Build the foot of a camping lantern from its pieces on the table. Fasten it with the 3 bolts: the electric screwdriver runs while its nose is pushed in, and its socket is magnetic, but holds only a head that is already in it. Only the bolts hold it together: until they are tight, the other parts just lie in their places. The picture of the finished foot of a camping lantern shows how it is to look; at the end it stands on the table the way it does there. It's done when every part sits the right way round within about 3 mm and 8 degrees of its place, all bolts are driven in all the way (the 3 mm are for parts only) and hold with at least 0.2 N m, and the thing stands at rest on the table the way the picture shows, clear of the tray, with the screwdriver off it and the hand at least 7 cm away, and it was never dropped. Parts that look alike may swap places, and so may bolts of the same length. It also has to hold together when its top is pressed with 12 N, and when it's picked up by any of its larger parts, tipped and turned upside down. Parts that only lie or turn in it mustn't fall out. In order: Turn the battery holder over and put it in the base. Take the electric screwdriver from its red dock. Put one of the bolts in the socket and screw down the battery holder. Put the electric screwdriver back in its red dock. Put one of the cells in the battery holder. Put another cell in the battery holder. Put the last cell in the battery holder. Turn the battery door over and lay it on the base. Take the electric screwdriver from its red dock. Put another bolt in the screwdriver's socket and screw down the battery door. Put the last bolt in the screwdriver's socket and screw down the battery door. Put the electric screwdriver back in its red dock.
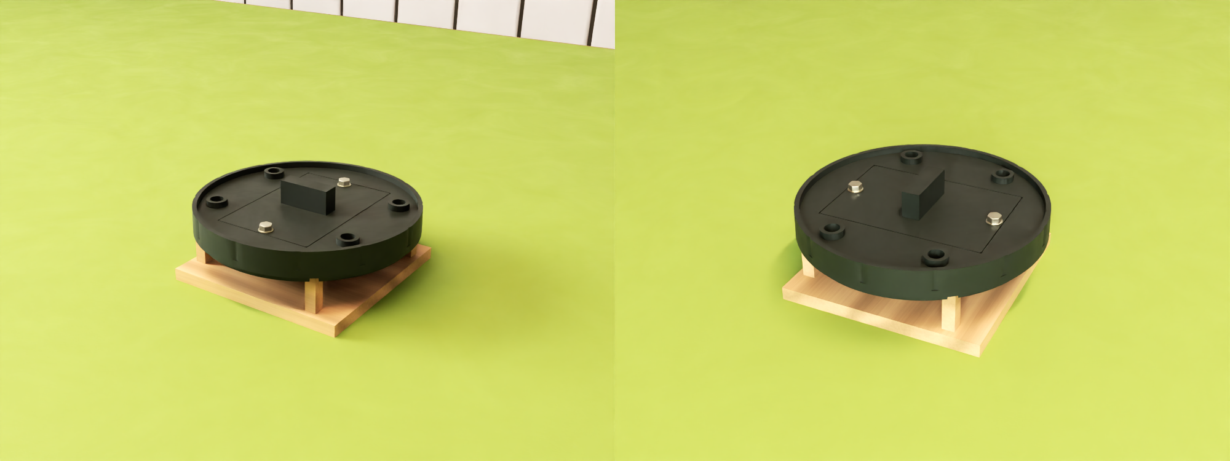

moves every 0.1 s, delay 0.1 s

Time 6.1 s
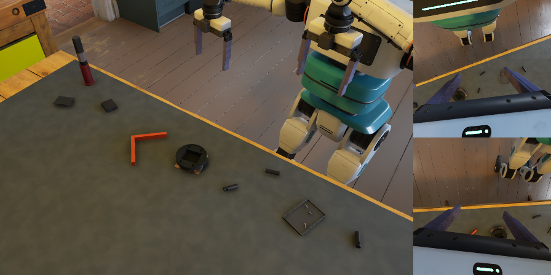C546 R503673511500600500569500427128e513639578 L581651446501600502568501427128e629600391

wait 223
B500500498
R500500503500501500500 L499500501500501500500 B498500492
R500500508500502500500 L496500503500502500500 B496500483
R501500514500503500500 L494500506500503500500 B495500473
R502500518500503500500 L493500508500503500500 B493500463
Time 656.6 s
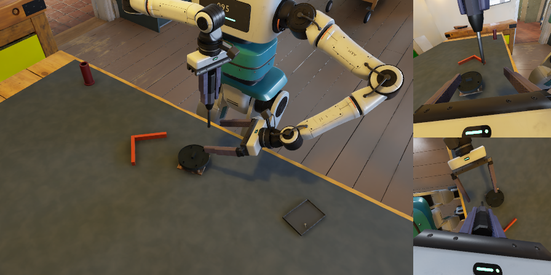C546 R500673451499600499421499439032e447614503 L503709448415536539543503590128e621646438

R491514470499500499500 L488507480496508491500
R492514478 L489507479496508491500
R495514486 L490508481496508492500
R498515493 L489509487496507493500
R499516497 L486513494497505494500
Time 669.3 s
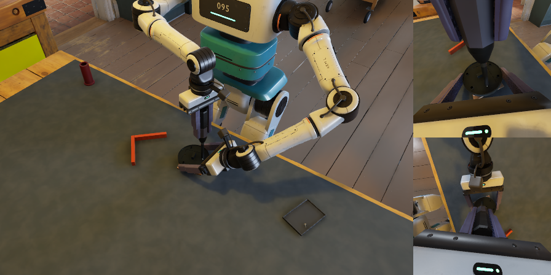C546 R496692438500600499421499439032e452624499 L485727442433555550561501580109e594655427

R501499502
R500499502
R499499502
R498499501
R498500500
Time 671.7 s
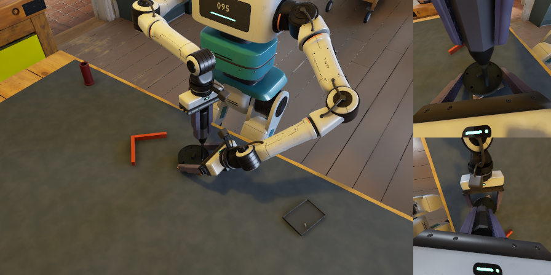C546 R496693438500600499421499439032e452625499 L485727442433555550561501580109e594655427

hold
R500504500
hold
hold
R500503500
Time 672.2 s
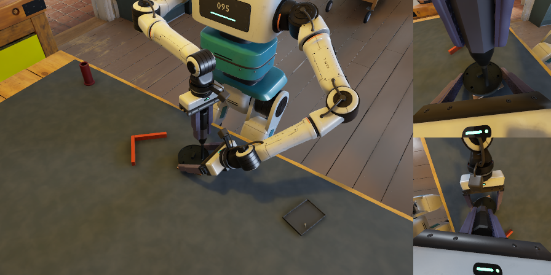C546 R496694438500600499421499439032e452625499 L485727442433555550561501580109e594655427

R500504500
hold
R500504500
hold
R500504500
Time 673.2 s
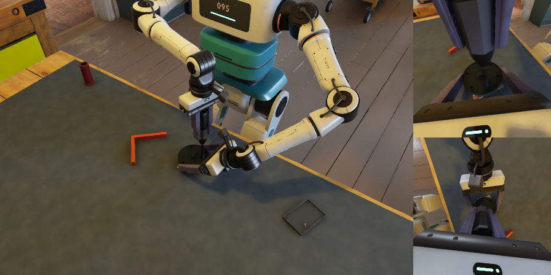C546 R496694438500600499421499439032e452626499 L485727442433555550560501580109e594655427

hold
hold
hold
R500504500
hold
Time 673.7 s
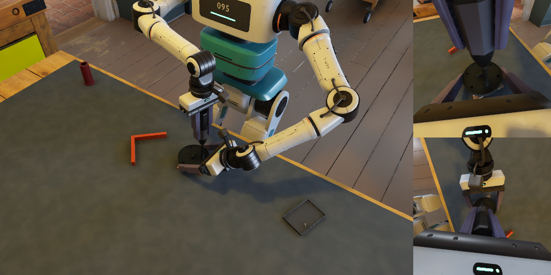C546 R496694438500600499421499439032e452626499 L485727442433555550560501580109e594655427

hold
R500504500
hold
hold
R500504500
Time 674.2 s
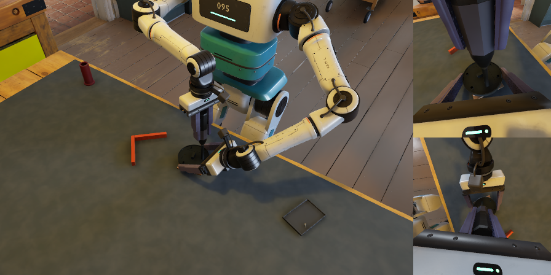C546 R496695438500600499421499439032e452626499 L485727442433555550560501580109e594655427

hold
R500505500
hold
hold
hold
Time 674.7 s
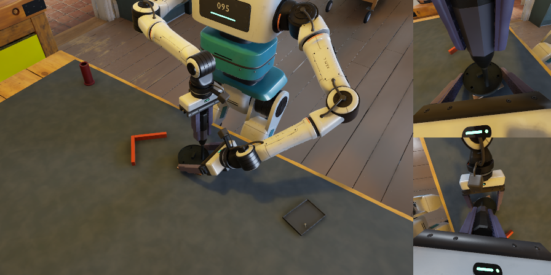C546 R496695438500600499421499439032e452626499 L485727442433555550560501580109e594655427

hold
hold
R500505500
hold
hold
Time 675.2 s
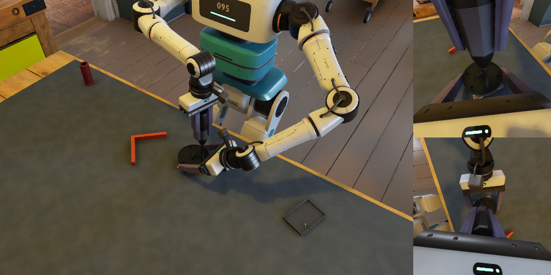C546 R496695438500600499421499439032e452626499 L485727442434555550561501579109e593655427

hold
R500505500
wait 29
R500504500
R500500500
R500494500
R500489501
R500485500
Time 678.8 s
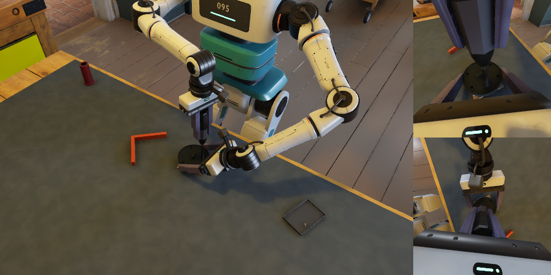C546 R496694438500600499421499439032e452625500 L485727442434555550561501579109e594654427

R500483500
R500488500
hold
R501498501
R501499501
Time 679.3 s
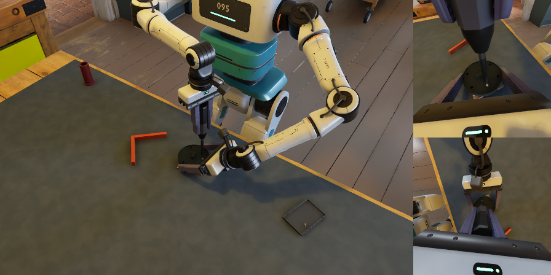C546 R496688438500600499421499439032e452622500 L485727442433555550561501580109e594655427

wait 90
L500500500500500500519
hold
hold
hold
hold
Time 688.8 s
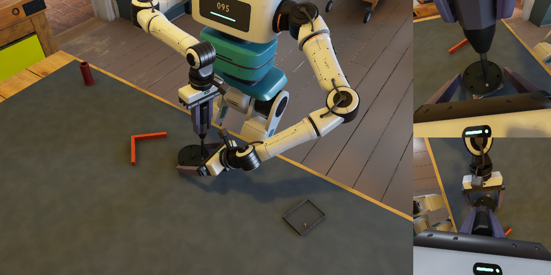C546 R496688438500600499421499439032e452622500 L485727442433555550561501580128e594655427

hold
R500498500 L501498500
R499496500 L504495498
R500492500 L509490494
R500486500 L516483490
R498482503 L523478485499501499500
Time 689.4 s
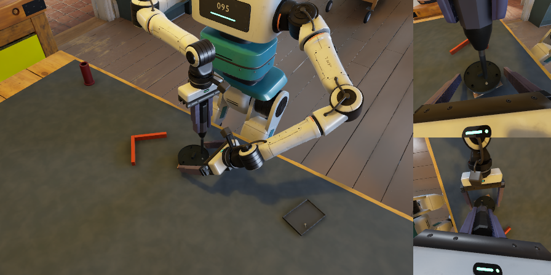C546 R496685438500600499421499439032e452621500 L489723439433555550560501580128e598652427

R492481509 L529476480496502499500
R486483516 L534479476492504498500
R481487521 L539488475488507497500
R479489523 L542495474484510496460
R478490525 L543498474483511495460
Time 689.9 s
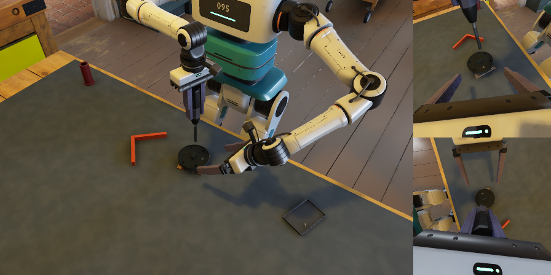C546 R489677446500600498421499439032e443617504 L507714427439565546567511574128e608644429

R478491526e473493520 L543498474483512494460
R477491525 L541499472483512493500e511486504
R478491523 L539499470483513493460
R482492519 L540498470484514492460
R487494515 L542499470485514492460
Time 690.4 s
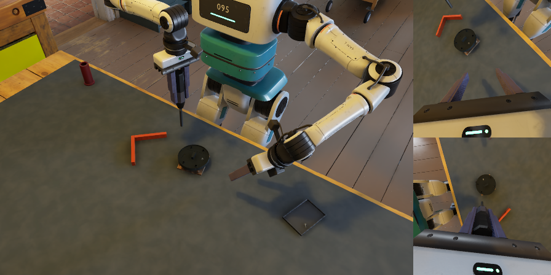C546 R476673460500600498421499439032e427614517 L532713410459586532585523547061e617636433

R492495510 L543499469485514492460
R495496506 L542499470486514491469
R498497503 L542497471487515490500
L543497472487515490500
L543498471488515489500e505493503
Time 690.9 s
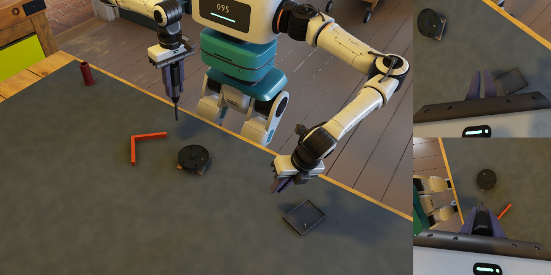C546 R474671463500600499421499439032e424613520 L555712393481597515597517515011e621633435

L542503472489515489500
L537514476491513490500
L531524482494510492500
L519528489496507495500
L509527495497503497500
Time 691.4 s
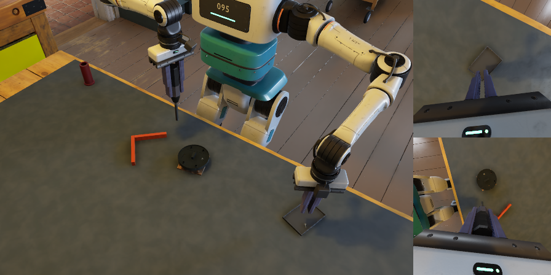C546 R474671463500600499421499439032e424613520 L574721381498600503600502491011e621633436

L503521498
L500513499
L500506499500500500500
hold
hold
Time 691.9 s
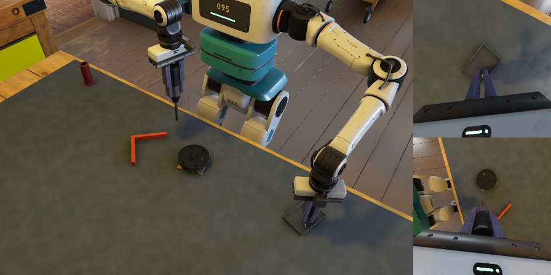C546 R474671463500600499421499439032e424613520 L574727380500600502600500491011e620635435

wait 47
L500501500
L499505500500497500500
L499509500500495500500
L499509500500496500500
L500508501
